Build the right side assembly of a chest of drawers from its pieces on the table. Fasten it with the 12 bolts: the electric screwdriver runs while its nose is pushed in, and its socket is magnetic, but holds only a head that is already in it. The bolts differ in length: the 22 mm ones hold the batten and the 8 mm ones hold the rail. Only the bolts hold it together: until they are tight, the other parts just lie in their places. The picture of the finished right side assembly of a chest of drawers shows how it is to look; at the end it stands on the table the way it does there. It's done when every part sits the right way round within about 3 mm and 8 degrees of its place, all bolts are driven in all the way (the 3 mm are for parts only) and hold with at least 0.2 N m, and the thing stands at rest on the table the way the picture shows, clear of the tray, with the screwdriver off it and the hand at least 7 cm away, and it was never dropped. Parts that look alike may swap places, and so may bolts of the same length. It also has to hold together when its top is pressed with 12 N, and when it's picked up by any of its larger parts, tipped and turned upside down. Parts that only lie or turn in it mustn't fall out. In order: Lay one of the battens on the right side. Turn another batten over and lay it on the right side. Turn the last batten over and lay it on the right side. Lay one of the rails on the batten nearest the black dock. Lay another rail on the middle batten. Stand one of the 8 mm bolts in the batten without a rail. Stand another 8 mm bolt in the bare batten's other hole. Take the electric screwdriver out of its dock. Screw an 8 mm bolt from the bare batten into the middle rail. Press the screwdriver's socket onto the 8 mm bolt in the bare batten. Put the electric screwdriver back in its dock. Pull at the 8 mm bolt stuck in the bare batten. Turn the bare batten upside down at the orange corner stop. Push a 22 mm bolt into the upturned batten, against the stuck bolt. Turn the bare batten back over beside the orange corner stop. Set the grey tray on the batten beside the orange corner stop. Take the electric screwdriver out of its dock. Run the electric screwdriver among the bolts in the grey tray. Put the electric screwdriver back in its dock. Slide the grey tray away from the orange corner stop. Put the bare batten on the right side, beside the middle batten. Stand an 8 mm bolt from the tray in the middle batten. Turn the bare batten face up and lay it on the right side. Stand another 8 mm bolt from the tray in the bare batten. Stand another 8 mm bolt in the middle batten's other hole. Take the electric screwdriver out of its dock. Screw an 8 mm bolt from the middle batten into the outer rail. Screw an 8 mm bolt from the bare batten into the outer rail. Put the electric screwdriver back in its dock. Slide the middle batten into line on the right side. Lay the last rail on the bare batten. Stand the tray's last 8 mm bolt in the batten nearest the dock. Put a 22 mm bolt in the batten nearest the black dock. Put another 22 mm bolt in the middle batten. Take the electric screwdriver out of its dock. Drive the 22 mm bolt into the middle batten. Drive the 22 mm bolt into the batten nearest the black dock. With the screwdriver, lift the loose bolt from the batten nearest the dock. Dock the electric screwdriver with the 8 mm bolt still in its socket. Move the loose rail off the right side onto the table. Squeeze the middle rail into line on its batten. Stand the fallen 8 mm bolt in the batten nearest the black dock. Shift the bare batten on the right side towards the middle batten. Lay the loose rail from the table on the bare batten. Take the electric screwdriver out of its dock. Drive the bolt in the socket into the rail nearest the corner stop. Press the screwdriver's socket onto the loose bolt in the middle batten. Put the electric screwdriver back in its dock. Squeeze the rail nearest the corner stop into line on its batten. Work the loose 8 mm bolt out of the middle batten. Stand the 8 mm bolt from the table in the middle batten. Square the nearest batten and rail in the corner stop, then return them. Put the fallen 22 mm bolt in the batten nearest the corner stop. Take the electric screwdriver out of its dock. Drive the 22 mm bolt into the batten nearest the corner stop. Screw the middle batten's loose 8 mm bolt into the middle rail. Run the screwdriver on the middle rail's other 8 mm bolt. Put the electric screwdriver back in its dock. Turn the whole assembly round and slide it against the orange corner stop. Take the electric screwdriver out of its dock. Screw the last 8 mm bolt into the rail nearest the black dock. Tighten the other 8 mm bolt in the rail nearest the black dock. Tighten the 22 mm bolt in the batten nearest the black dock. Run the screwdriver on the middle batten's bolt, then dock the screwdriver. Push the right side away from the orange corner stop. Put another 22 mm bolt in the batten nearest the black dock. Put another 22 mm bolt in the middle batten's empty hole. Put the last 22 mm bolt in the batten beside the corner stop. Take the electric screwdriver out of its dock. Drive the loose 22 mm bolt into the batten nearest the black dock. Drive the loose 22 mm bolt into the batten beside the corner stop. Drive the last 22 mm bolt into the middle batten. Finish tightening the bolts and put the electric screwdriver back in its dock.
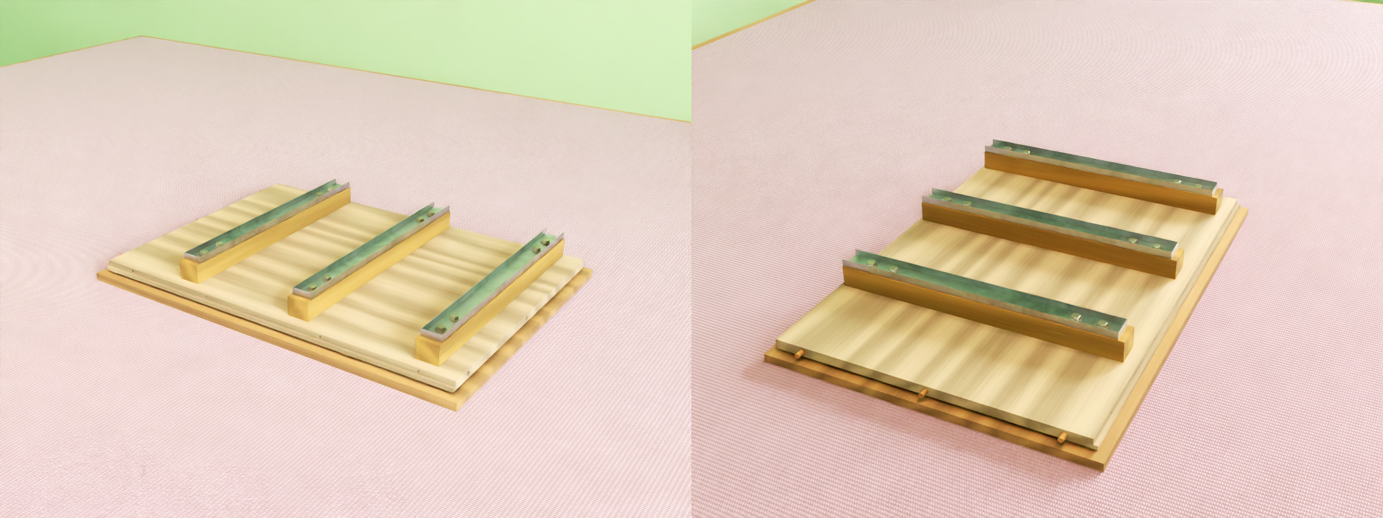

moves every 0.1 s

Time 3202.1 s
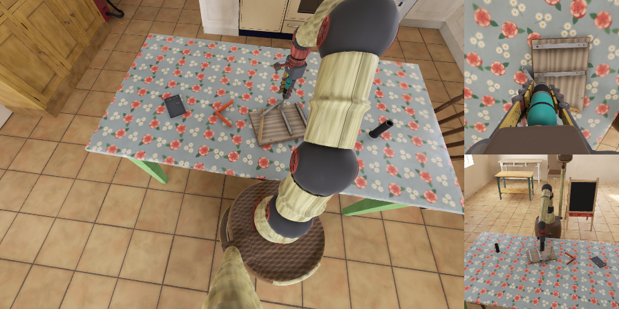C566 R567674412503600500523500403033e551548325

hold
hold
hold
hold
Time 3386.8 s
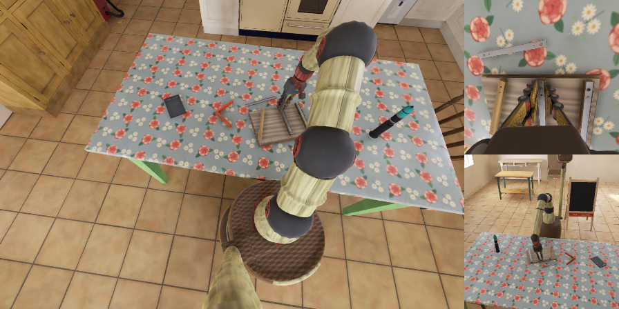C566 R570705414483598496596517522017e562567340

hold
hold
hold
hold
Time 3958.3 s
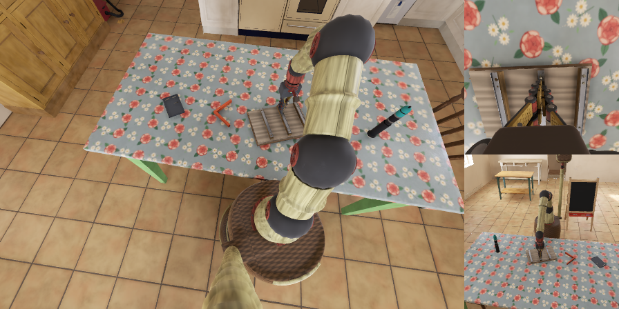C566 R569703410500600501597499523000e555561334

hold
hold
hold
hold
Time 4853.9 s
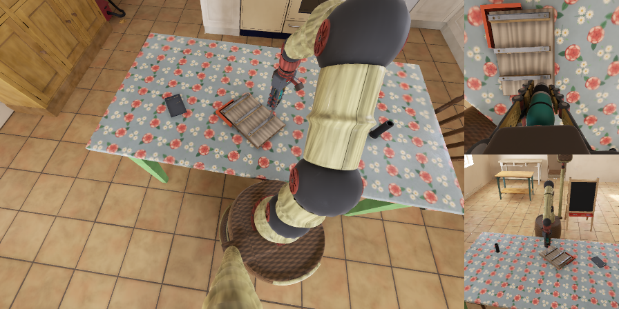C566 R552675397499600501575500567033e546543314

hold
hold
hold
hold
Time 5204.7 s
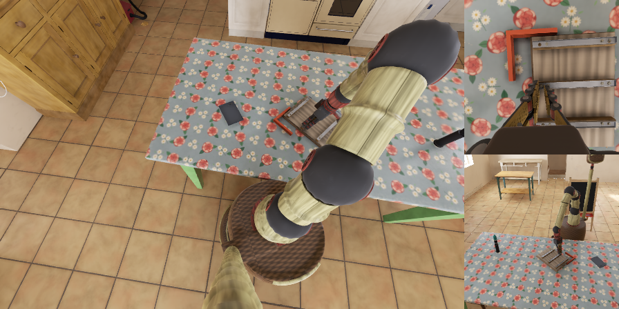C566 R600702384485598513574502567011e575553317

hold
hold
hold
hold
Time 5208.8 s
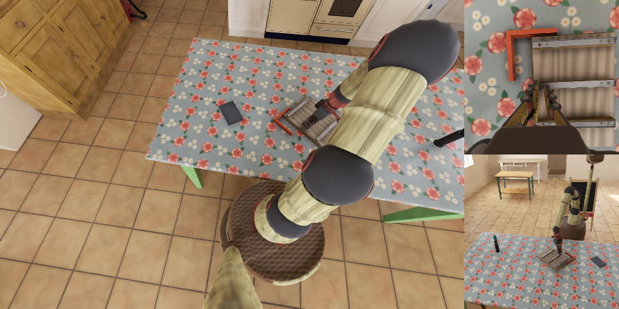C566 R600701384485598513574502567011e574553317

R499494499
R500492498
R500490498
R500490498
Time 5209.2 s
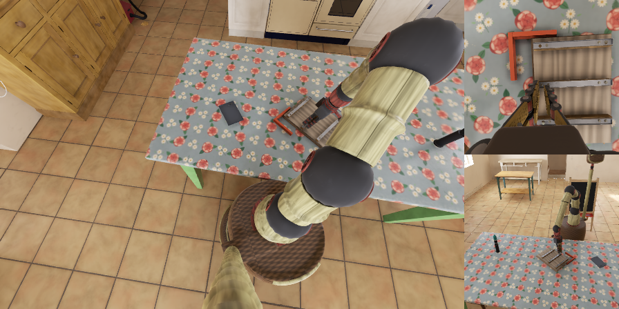C566 R600699384486598513574502567011e574552316

R500492499
R500494499
hold
hold
R499498499
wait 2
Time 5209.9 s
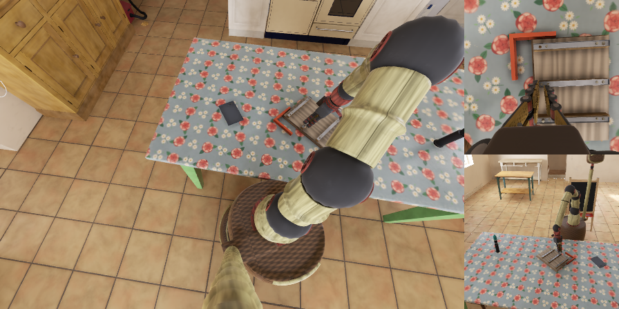C566 R600697384485598513574502567011e573551315

hold
R499496499
R498493499
R494490501500502500500
R488488503500506499500
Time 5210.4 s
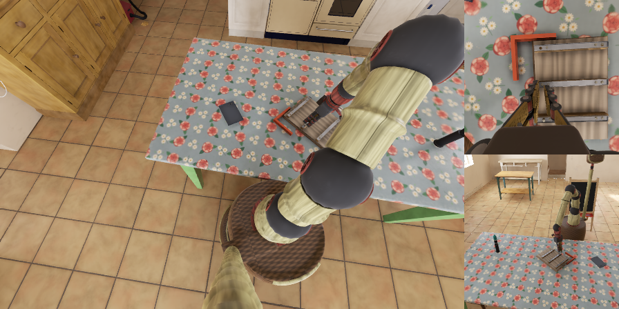C566 R599696384485598513575502567011e572550314

R479488508499511499500
R470490512499515499500
R460496516498519499500
R452500518498523498500
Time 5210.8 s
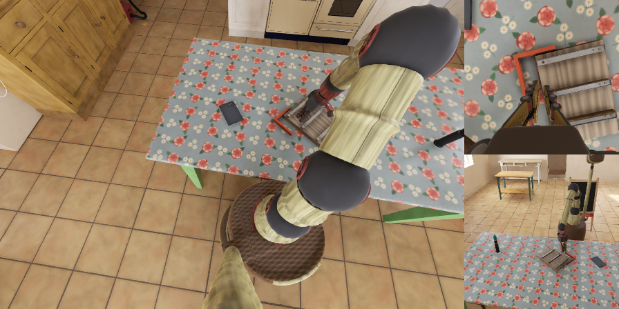C566 R587692389490598514587502549011e564547315

R448501520498525499500
R447501520498526499500
R450501520498525500500
R451502519498525500500
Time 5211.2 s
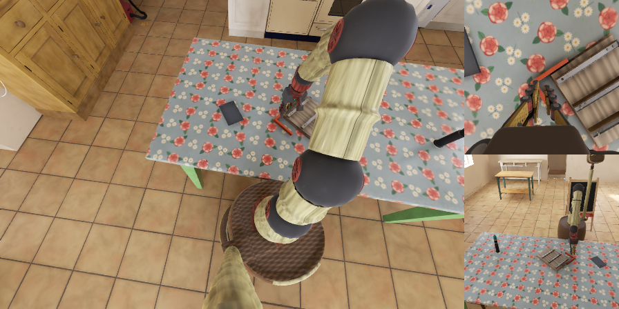C566 R565693398498599513599501514011e553547320

R452502519498526500500
R451502519498526501500
R452501520498525501500
R452502520498525501500
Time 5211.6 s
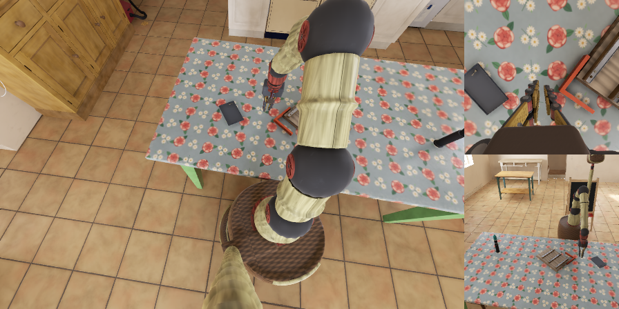C566 R547695405501599510598501481011e542550327

R451502521498526501500
R450502520498526502500
R451501520498525502500
R452501520498525502500
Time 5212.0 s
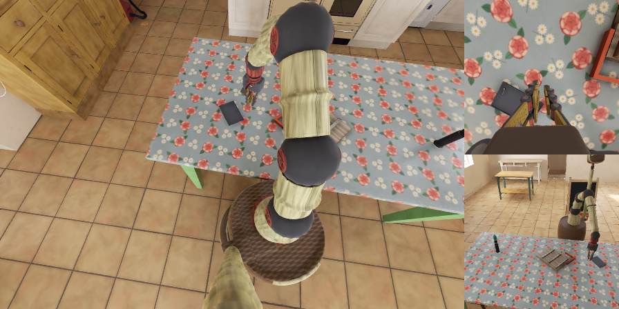C566 R524696415504600505582500442011e532557334

R454500519498525503500
R456502516499524503500
R463505514499520502500
R470509511499516502500
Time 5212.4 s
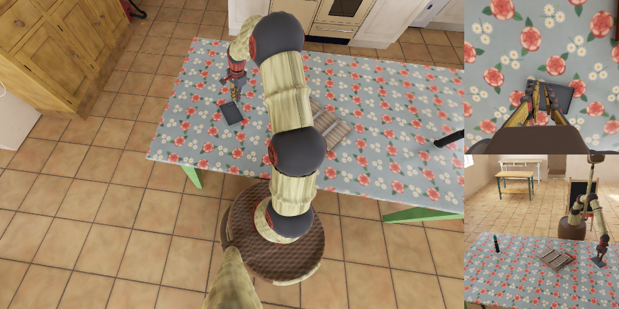C566 R505698422502600501557500418011e523564341

R481512508500511502500
R490513505501506502500
R496510501
R499507500
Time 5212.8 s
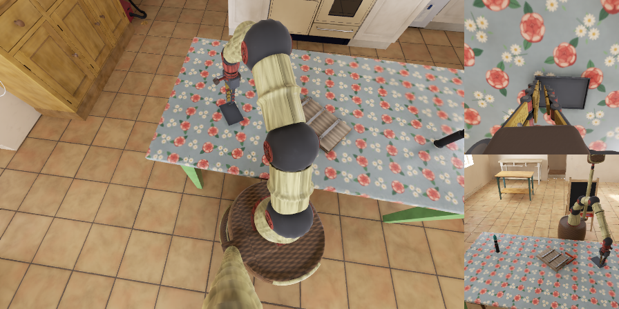C567 R499704424500600500548500412011e520569344

R501503500
R501502500
hold
R501499499500500500500
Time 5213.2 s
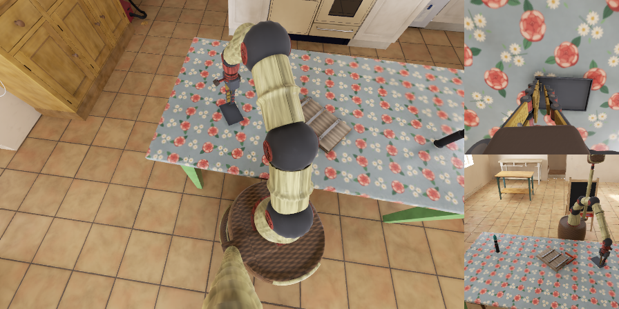C567 R499705425500600501548501412011e520570345

hold
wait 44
R501499500
R501501500
R500503500
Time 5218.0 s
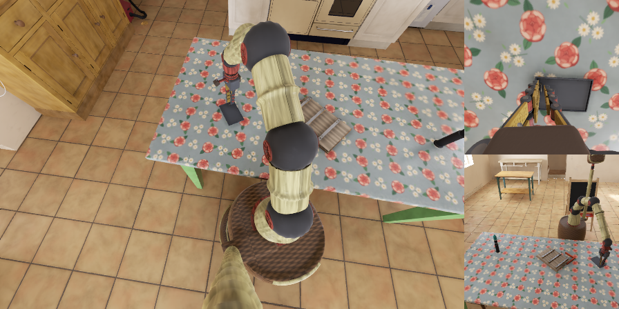C567 R499706425500600501548501412011e520570345

R500505499500499500500
R500505499
R500505499
R500504498
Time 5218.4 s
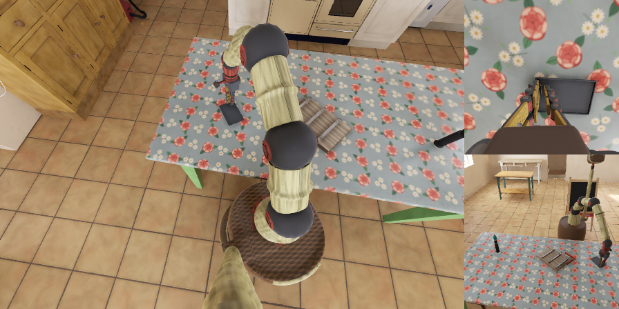C567 R499709425500600501549500413011e520572346

R501502497
R502500497
R502499498
R502499497
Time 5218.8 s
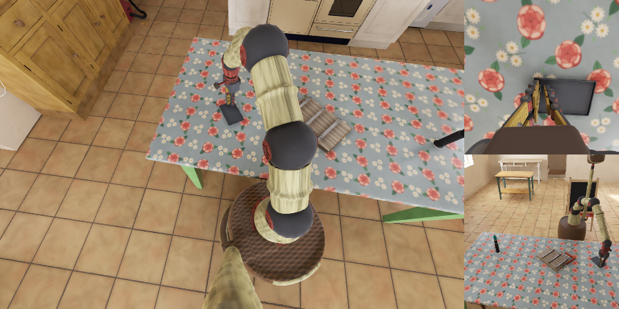C567 R499710424500600501549500413011e520572346

R502499497
R502499497
R501498497
R501498497
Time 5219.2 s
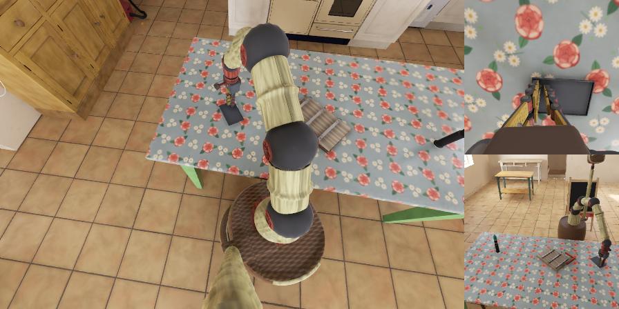C567 R500710423500600501549500413011e520572346

R502498497
R502497497
R502494498
R501491499
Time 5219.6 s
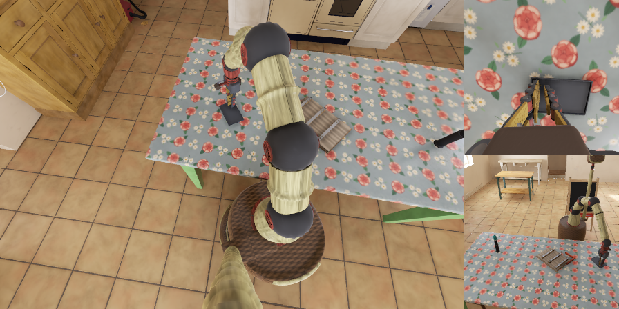C567 R500709423500600501549500413011e520571345

R500490500
R500491500
R500492500
R500494500
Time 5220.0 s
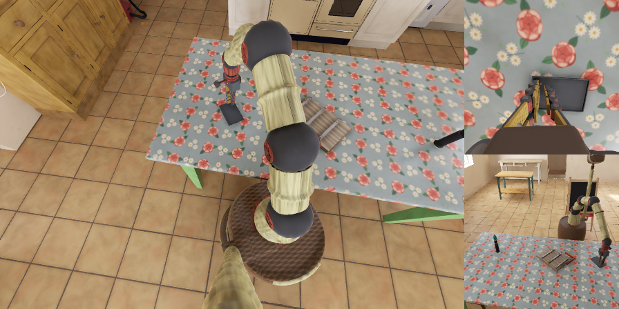C567 R500705423500600501549501413011e520569344

R500496499
hold
R501498499
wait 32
R501500500500502500500
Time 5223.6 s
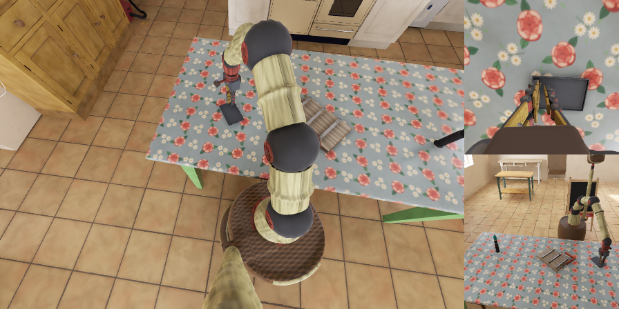C567 R500705423500600501549500413011e520569344

R501502500500504500500
R500505500500506500500
R500506500500507500500
R500506500500506500500
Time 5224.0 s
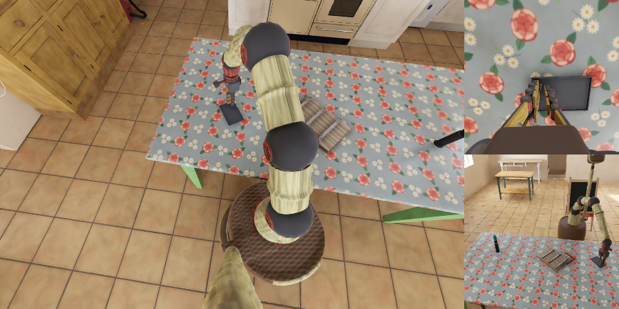C567 R500708423500600500541500409011e520571345

R500504500
R500504500501501500500
R500503499
R501502499
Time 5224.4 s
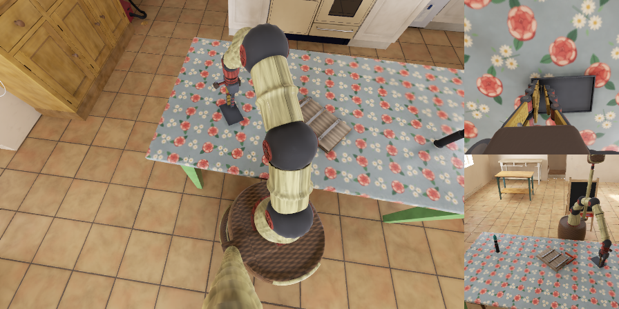C567 R499710423500600501539500408011e520572346

hold
hold
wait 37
R500498499500500500489
hold
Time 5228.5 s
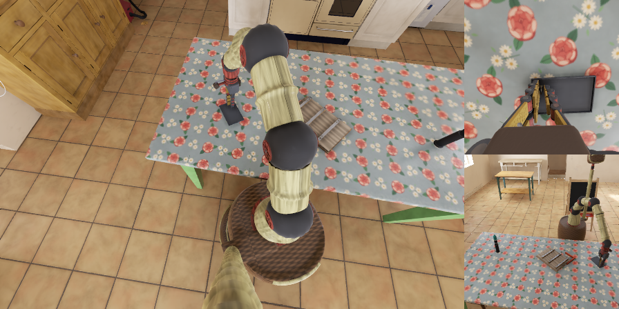C567 R499710423500600501539501408011e519572346

hold
hold
hold
R501499499
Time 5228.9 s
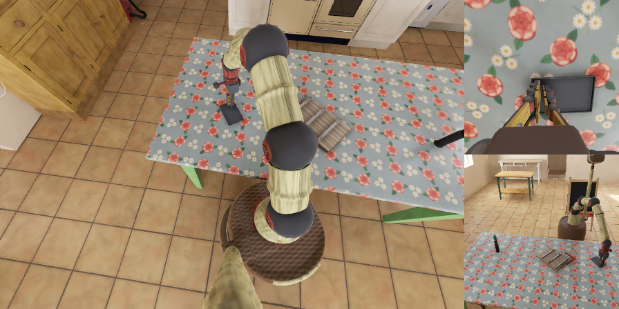C566 R499710424500600501539501408003e519572346

hold
hold
hold
R501499499
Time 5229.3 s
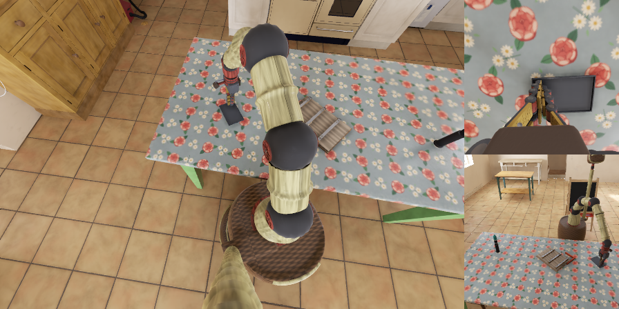C566 R499710424501600501539501408000e519572346

hold
hold
hold
hold
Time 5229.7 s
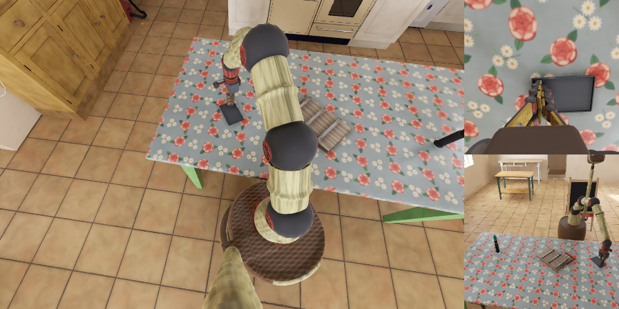C566 R499710424501600501539501408000e519572346

hold
hold
hold
hold
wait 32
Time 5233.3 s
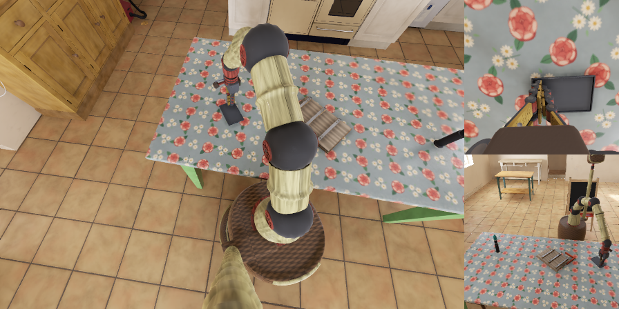C566 R499710424501600501539501408000e519572346

R500498499
R500497499
R500496500500500500514
hold
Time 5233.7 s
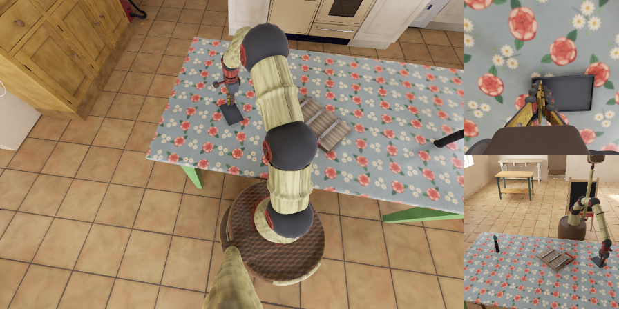C567 R499709424501600501539500408000e519572346

hold
hold
hold
hold
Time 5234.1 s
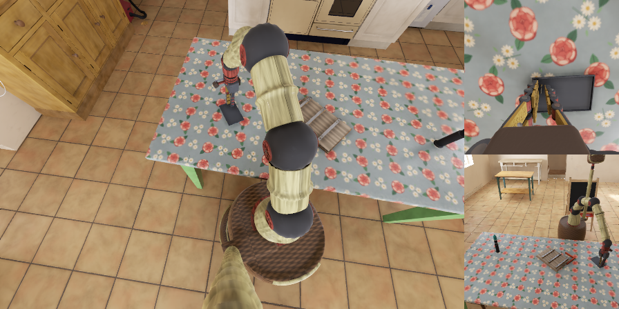C567 R499709424501600501539500408014e519572346

R501498499
R501497499
R501496499
R501494500
R501492500
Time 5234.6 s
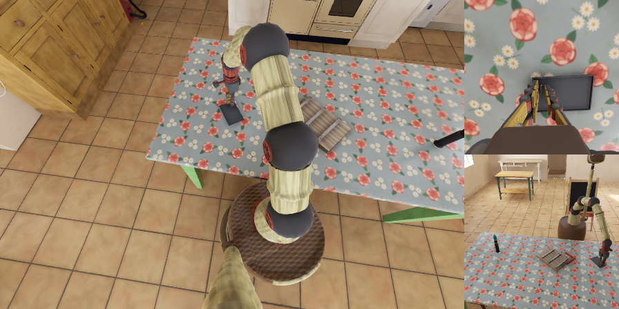C567 R499708424501600501539500408014e520571345

R501490499
R501488499
R501488499
R500490499
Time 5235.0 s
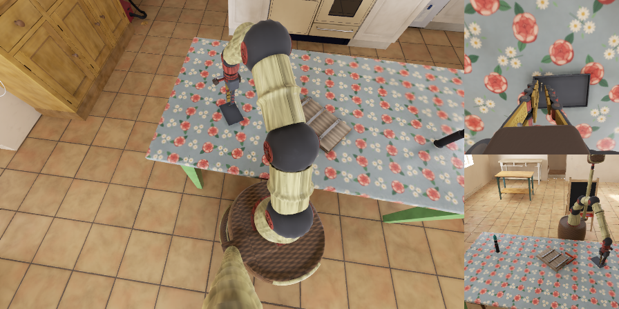C567 R499704424501600501539501408014e520569344

R500493498
R501494499
R501496499
hold
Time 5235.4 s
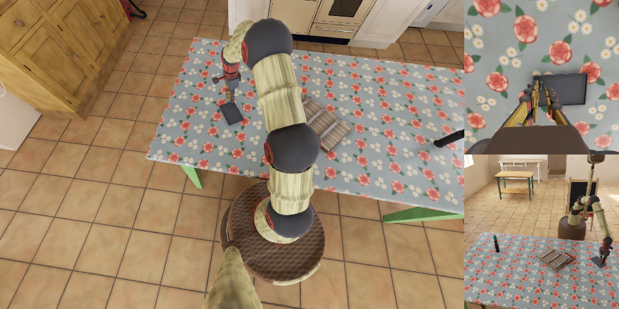C566 R499702424501600501539500408014e520568343

hold
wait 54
R501498499501500500497
hold
R501499499
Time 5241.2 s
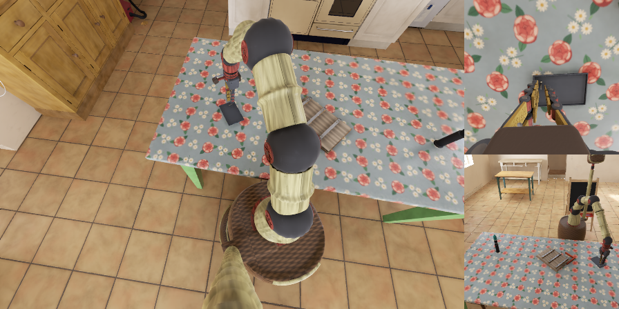C567 R499702424501600501539501408014e520567343

R501501500500500500507
R501503500
R501503499
R501502499
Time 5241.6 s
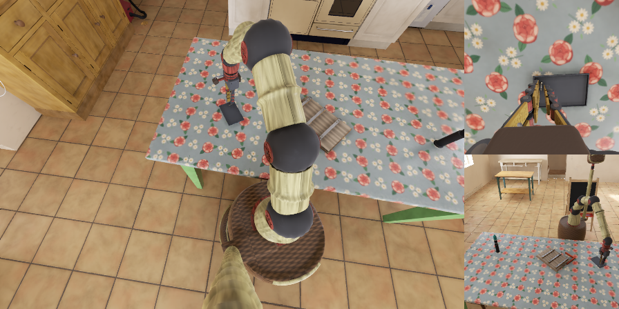C567 R499704424501600501539501408011e520568344

R501501499
R501500499
hold
R501499499
hold
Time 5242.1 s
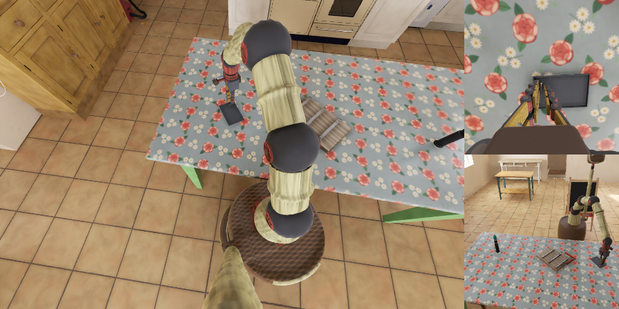C567 R499704424501600501539501408011e520569344

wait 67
R500499499
R500500500
R500503500
R500505501
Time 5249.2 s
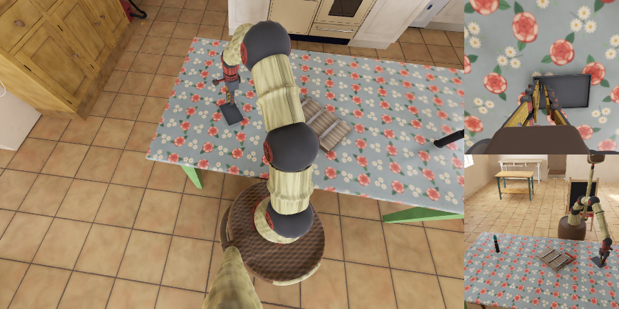C566 R499706424501600501539501408011e520569344

R500506501500499501500
R500506501
R501505500
R501504499
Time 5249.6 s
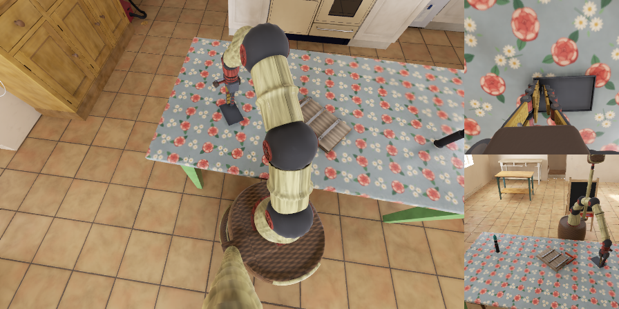C567 R499709424500600501540501408011e520572346

R501502498
R501501498
R501499498
R501499498
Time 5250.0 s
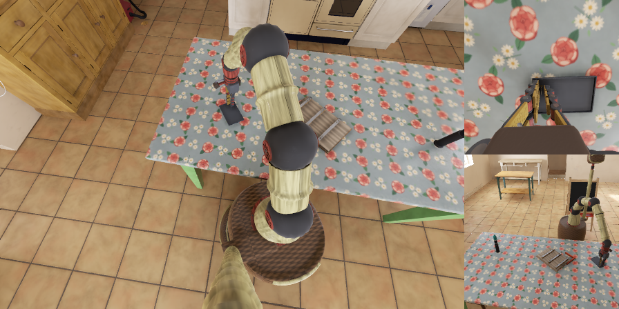C567 R499710424500600501540501408011e520572346

R501499498
hold
R501498499
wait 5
R501499499
R501500499
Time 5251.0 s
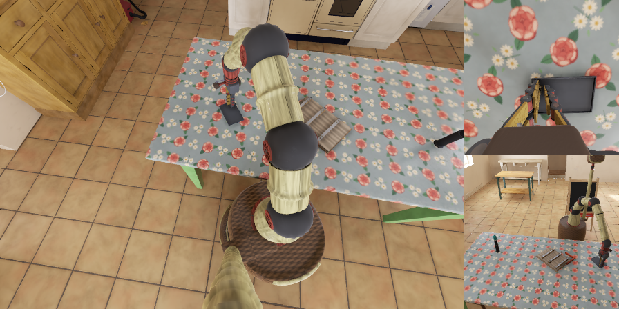C567 R499710424500600501540501408011e520572346

R501501499
R500501499
R500500499
R500501499
R501498499
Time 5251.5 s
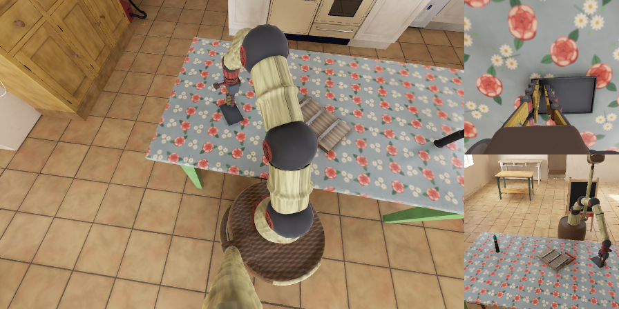C566 R499711424500600501540501408011e519572346

hold
hold
hold
hold
